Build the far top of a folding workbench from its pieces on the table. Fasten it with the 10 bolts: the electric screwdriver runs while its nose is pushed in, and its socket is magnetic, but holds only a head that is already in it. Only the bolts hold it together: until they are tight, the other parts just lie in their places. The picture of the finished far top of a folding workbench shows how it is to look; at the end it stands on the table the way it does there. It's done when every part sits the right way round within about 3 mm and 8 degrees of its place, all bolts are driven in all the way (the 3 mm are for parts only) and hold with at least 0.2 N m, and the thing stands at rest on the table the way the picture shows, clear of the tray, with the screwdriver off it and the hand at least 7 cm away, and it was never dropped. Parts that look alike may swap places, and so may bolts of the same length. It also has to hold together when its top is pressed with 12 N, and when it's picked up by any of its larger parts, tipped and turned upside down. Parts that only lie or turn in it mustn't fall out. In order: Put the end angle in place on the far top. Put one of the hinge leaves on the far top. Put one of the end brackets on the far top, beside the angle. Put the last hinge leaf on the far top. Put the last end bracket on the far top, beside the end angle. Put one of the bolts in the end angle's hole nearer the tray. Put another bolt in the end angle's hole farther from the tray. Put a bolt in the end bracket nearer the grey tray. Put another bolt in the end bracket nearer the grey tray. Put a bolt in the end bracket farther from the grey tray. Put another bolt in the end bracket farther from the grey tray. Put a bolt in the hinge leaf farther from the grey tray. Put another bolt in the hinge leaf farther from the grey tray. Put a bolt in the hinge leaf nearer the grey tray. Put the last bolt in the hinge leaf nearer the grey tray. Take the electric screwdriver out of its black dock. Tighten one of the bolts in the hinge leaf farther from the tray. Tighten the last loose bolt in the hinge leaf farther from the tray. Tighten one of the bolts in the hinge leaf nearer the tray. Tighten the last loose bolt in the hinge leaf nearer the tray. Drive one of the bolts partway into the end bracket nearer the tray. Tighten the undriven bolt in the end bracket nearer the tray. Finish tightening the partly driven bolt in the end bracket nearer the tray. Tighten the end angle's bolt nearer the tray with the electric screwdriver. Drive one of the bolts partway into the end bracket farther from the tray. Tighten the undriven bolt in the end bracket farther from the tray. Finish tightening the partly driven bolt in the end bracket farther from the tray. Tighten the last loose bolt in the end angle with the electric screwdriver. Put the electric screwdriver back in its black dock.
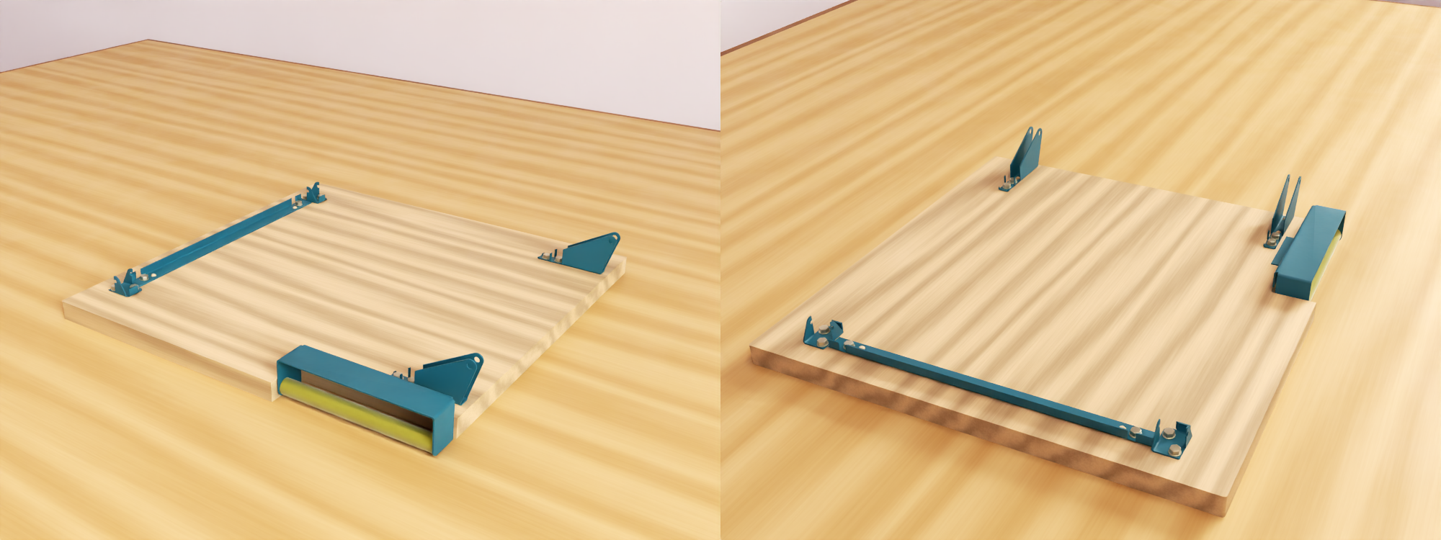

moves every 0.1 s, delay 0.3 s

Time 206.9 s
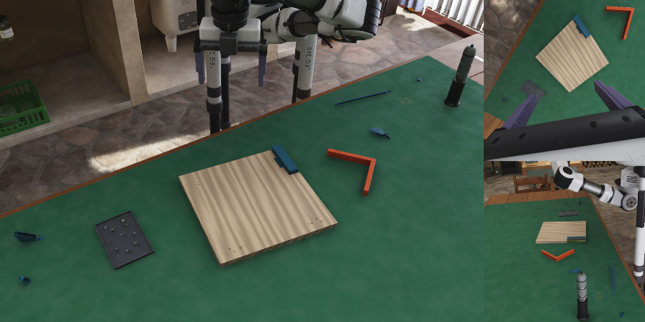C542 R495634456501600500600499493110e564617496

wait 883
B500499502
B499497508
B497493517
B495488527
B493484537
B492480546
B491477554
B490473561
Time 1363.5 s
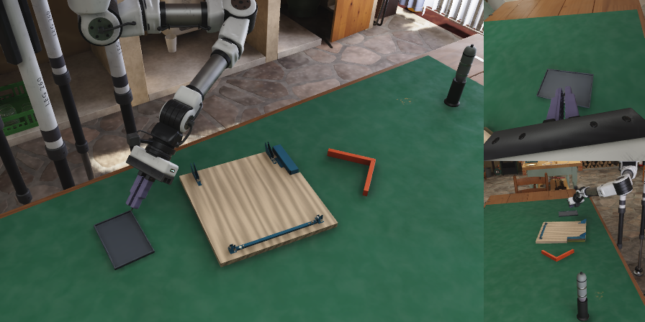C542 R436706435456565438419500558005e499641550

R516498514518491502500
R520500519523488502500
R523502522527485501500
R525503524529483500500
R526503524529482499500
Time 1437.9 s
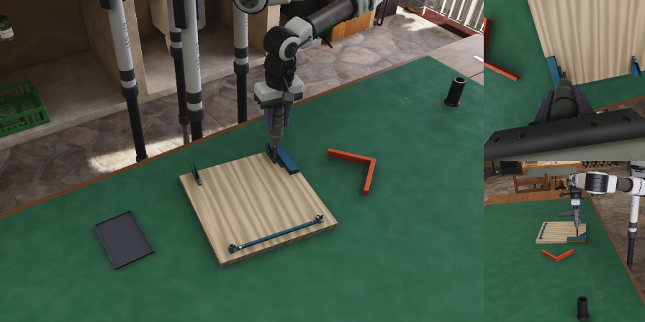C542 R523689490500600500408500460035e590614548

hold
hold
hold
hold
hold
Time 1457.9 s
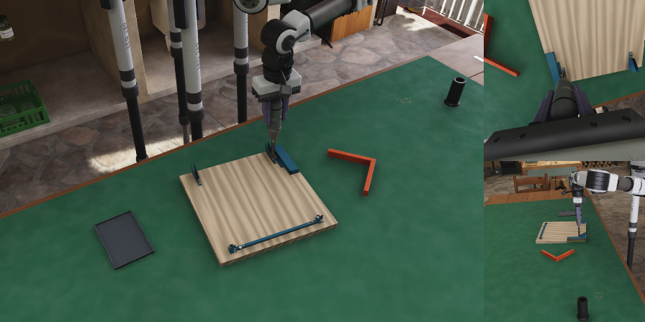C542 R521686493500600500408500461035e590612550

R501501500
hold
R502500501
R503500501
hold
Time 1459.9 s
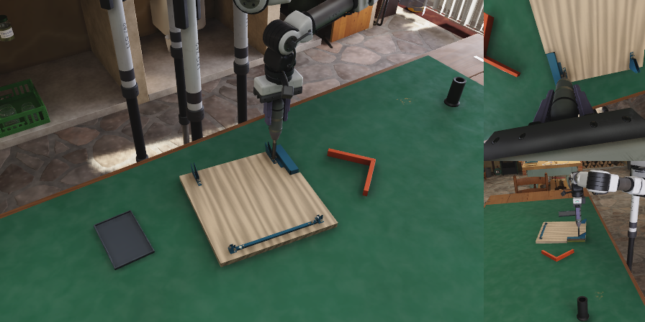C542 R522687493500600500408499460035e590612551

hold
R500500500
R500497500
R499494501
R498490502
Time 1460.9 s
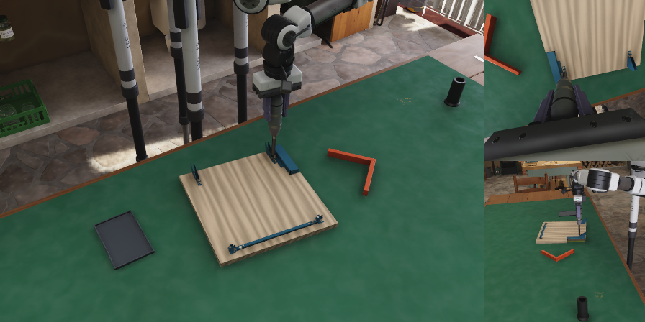C542 R522684494500600500408500461035e590611551

hold
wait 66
R501501498
R501503497
R502505496
R502506497
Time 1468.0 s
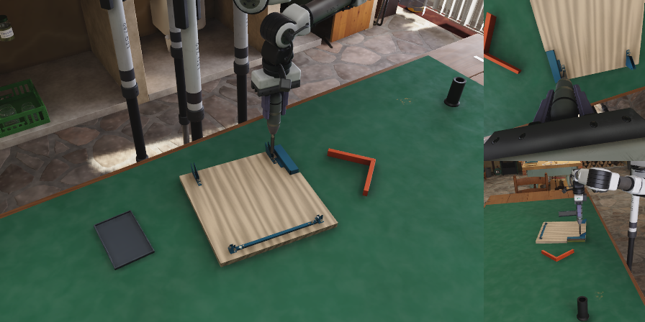C542 R521683494500600500408500461035e590610551

R501505498
R500503499
R500501500
R500501501
R500501501
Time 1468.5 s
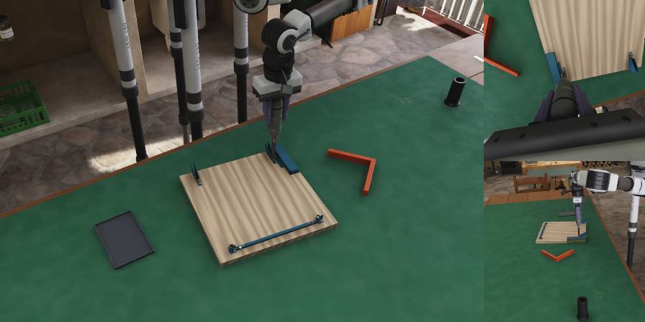C542 R522686492500600500408500461035e590611550

hold
R499500500
hold
R500501500
hold
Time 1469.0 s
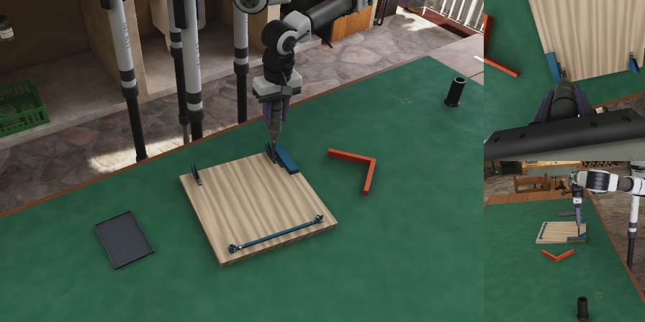C542 R522687493500600500408500461035e590612550

R500502500
hold
hold
hold
hold
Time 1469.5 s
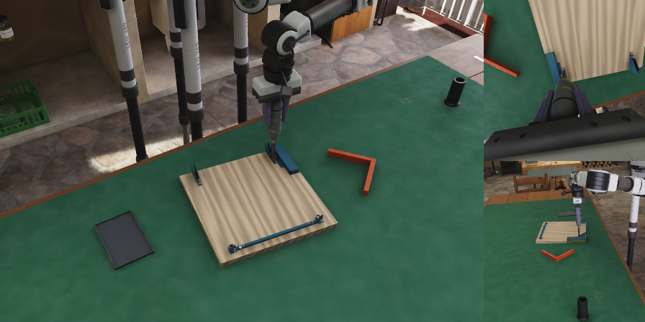C542 R522687493500600500408500460035e590612550

hold
hold
hold
hold
hold
hold
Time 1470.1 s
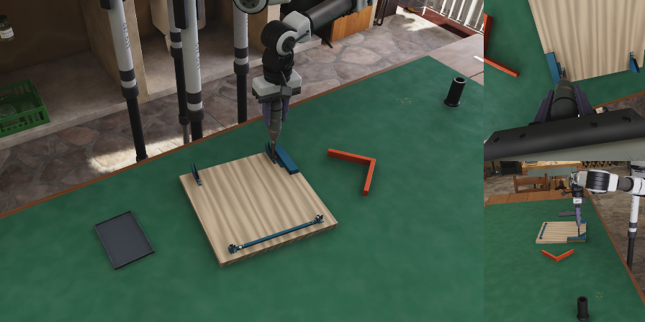C542 R522687493500600500408500460035e590612550

hold
hold
hold
R500502500
R500504500
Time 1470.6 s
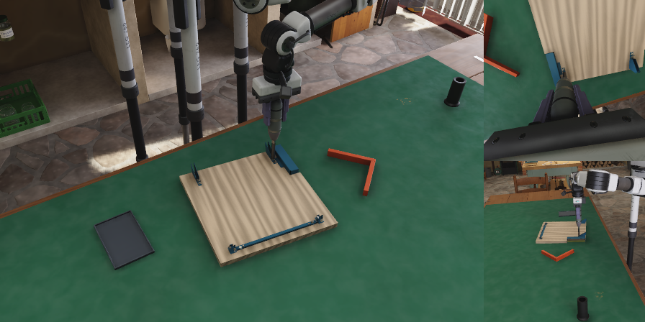C542 R522687493500600500408500460035e590612550

R500505500
hold
R500504501
hold
hold
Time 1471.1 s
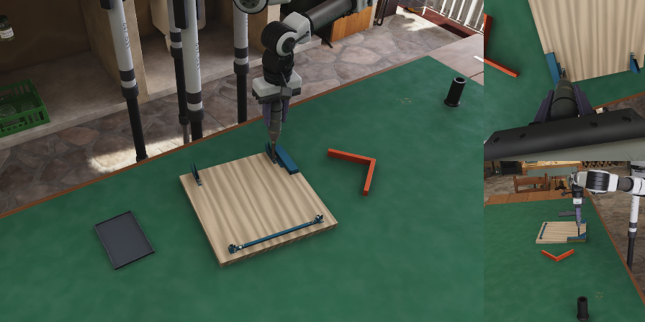C542 R522688492500600499408500460035e590612549

hold
hold
hold
hold
hold
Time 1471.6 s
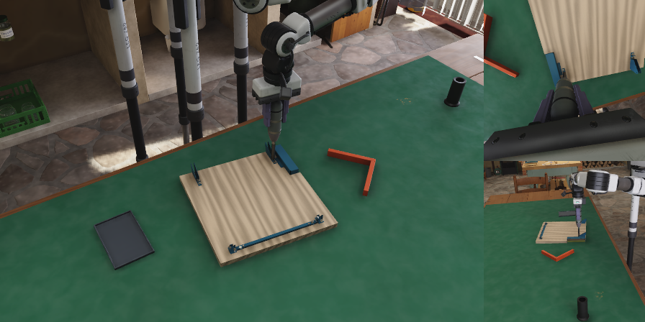C542 R522688493500600499408500460035e590612550

R500502500
hold
hold
hold
hold
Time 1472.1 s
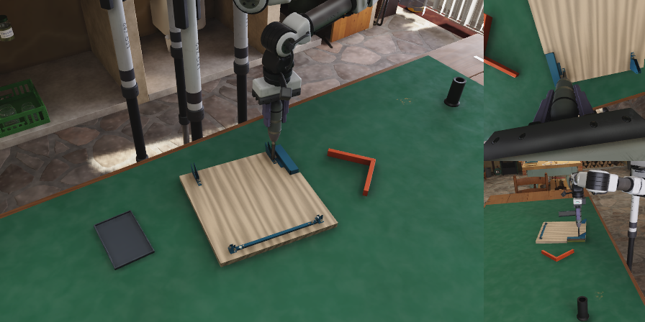C542 R522688493500600499408500460035e590612550

hold
hold
R500503500
R500505500
R500505500
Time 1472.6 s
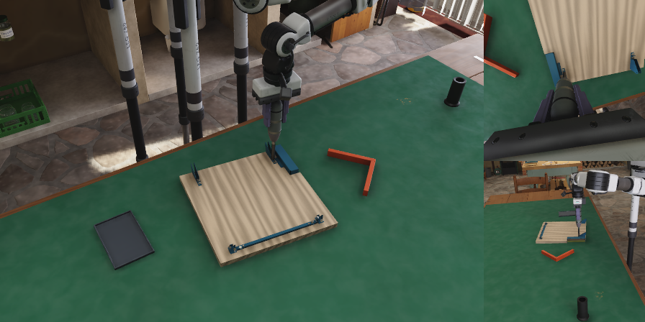C542 R522688493500600499408500460035e590612549

R500505500
R500505501
R500506501
hold
hold
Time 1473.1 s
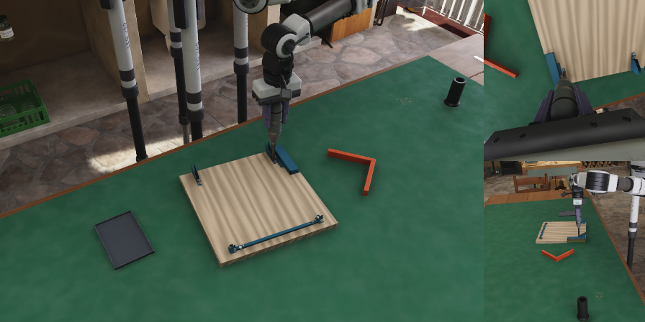C542 R522689492500600500408500460035e590613549

hold
hold
hold
hold
hold
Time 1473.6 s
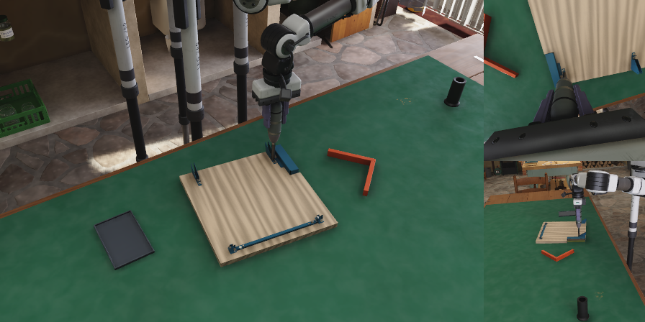C542 R522689493500600499408500460035e590613549

hold
hold
hold
hold
hold
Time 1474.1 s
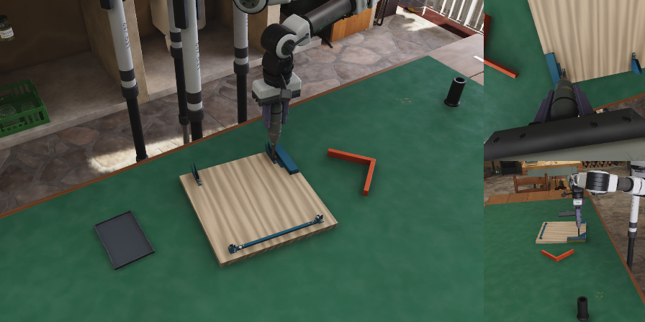C542 R522689493500600499408500460035e590613549

hold
hold
hold
hold
hold
hold
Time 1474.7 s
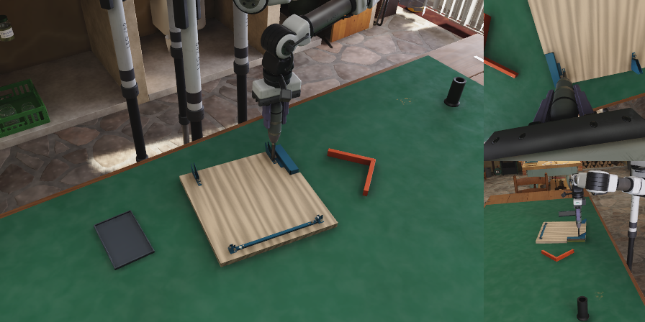C542 R522689493500600499408500460035e590613549

hold
hold
hold
hold
hold
hold
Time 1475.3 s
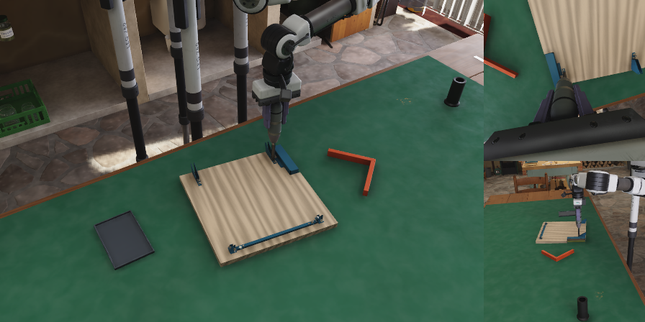C542 R522689493500600499408500460035e590613549

hold
hold
hold
hold
hold
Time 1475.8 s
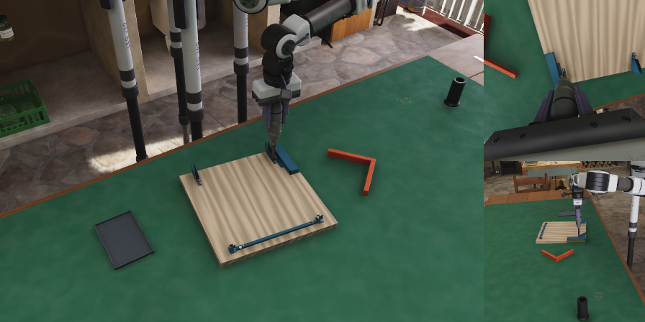C542 R522689493500600499408500460035e590613549

hold
hold
hold
hold
hold
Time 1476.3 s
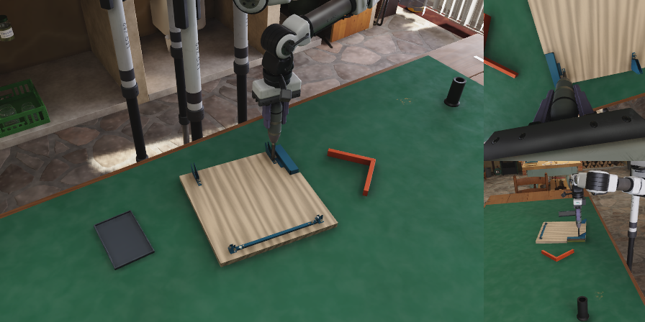C542 R522689493500600499408500460035e590613549

hold
hold
hold
hold
hold
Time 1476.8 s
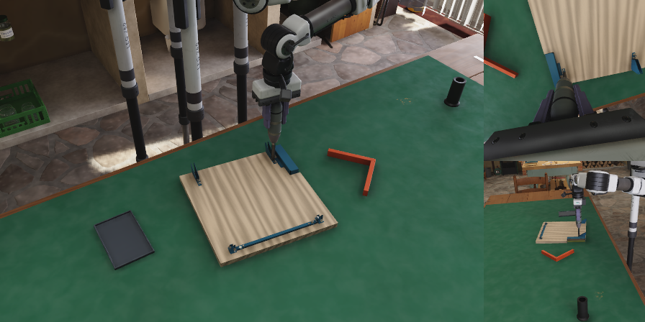C542 R522689493500600499408500460035e590613549

hold
hold
hold
hold
hold
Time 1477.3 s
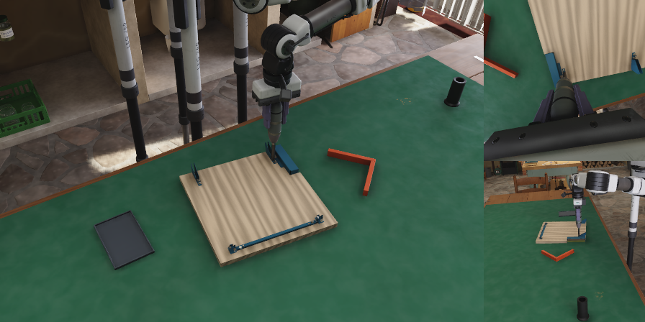C542 R522689493500600499408500460035e590613549

hold
hold
hold
hold
hold
hold
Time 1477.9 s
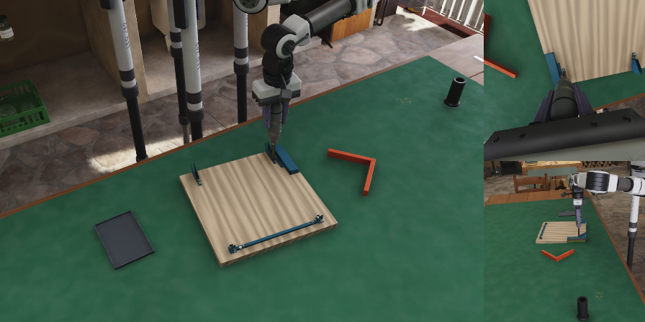C542 R522689493500600499408500460035e590613549

hold
hold
hold
hold
hold
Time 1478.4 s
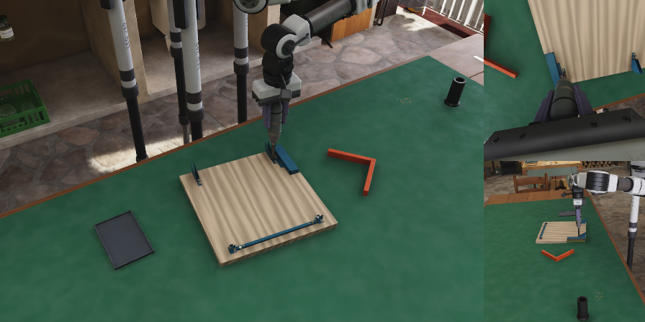C542 R522689493500600499408500460035e590613549

hold
hold
hold
hold
hold
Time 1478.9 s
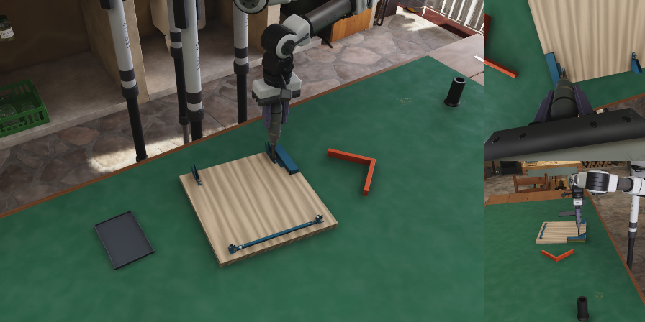C542 R522689493500600499408500460035e590613549

hold
hold
hold
hold
hold
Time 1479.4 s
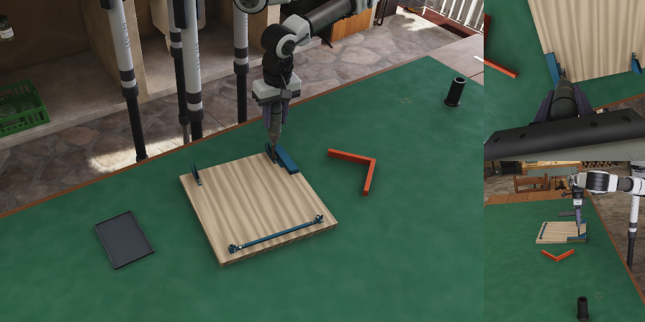C542 R522689493500600499408500460035e590613549

hold
hold
R500502500
R500498500
R500497500
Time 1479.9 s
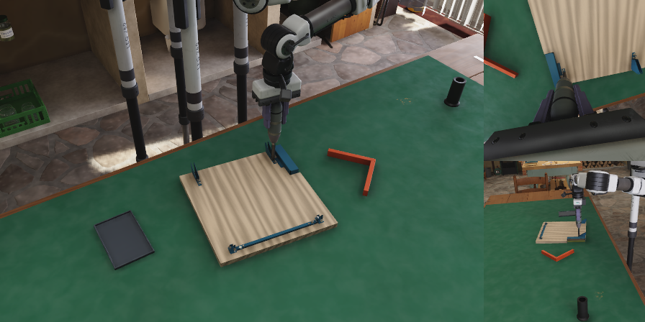C542 R522689493500600499408500460035e590613549

R500498500e501504500
R500499500
R500498500
R500497500
hold
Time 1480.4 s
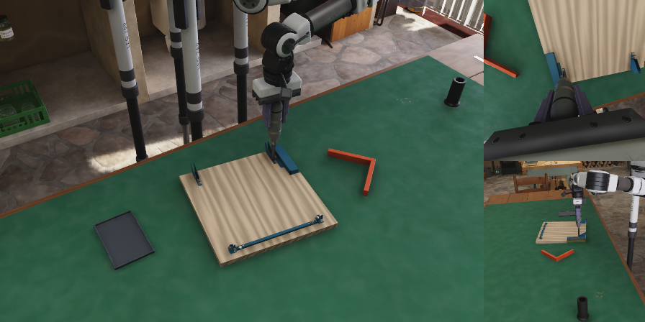C542 R522688493500600500408500460035e590613549

hold
hold
hold
hold
hold
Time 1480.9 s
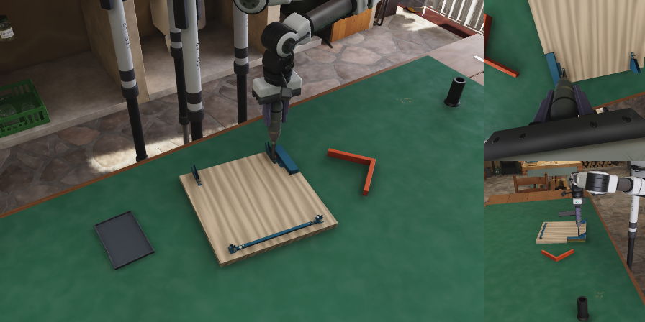C542 R522688492500600500408500461035e590613549

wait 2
R500498500
R500494500
R500490500
R500487500
R500485500
R499484500
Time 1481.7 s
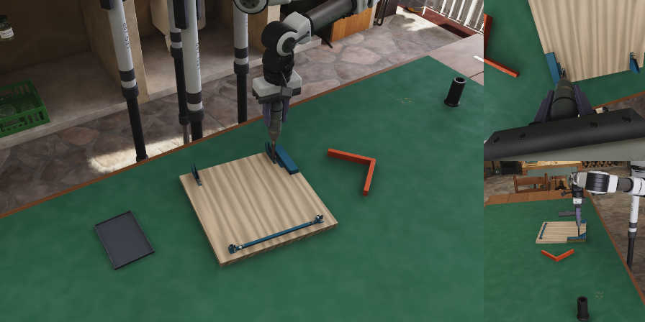C542 R522687492500600500408500461035e590613550

R495484498
R487483494
R476485489
R464490483
R455496480e475502452
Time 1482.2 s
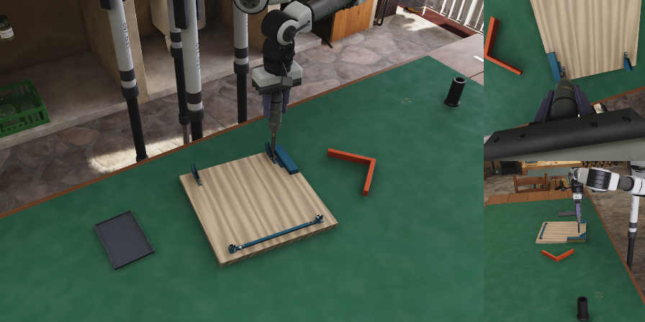C542 R521680492500600500408500460035e589610550

R450498477e473514447
R449499477
R449499477
R450500478
R451501479
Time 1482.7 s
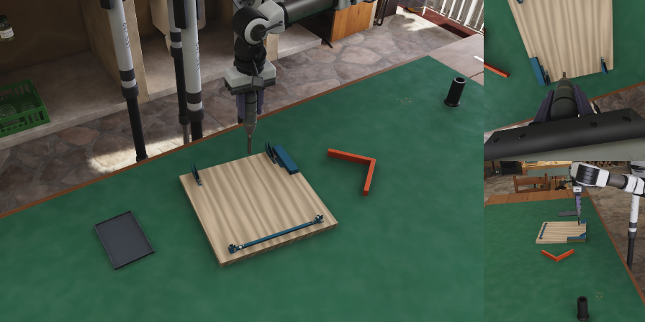C542 R503676484500600500408500461035e579609531

R456504481
R467509485
R479514491e482512484
R491515496
R497511498
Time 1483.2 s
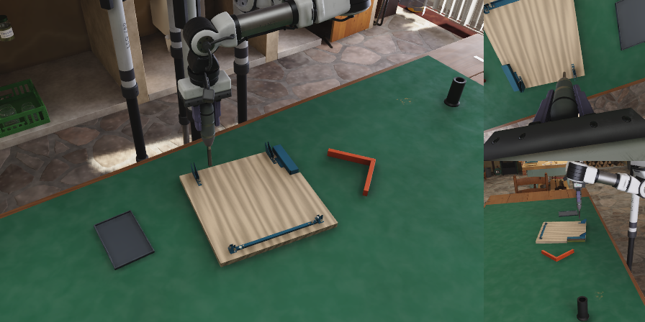C542 R478677473500600500408500460035e559610511

hold
R500501500
hold
hold
hold
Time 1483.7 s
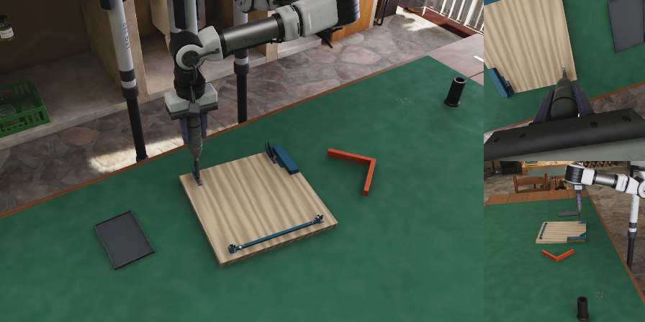C542 R472683470500600500408500461035e555614506

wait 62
R501499500
R501501498
R502504496
R502506495
R502506496
R500504498
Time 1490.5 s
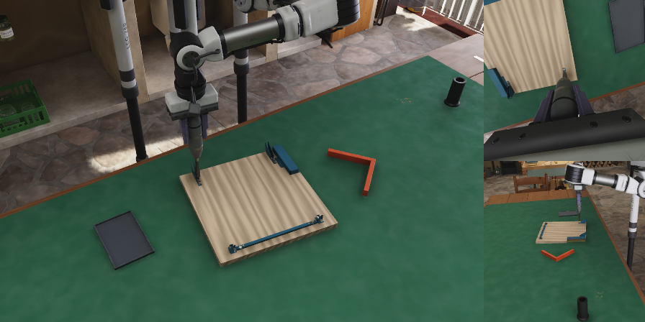C542 R472683470500600500408500460035e555615506

R500503500
R499502500
R500501500
R500500500
hold
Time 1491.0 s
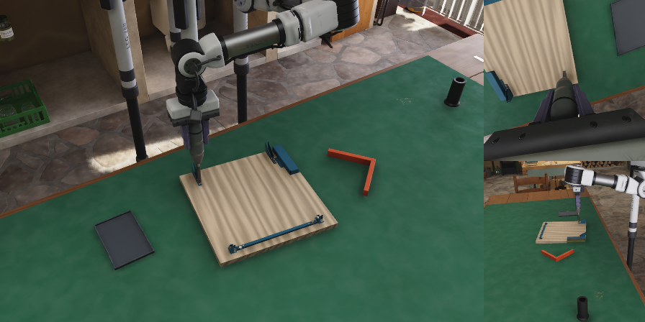C542 R473686469500600500408500461035e555616506

hold
R500499501
R499500501
hold
hold
